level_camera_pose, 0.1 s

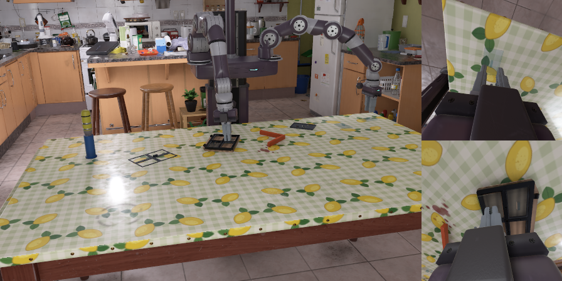R 58 554 1629, 7 99 -8, -97 9 23, 5. L 805 545 2000, 0 100 0, 27 1 -96, 24. Base. Camera 602, -1 33 94, 100 3 0
R514639657507599492403509523005 L701636750500600500527501404024 B500500500

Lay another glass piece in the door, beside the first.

R514639657506599488403509523000
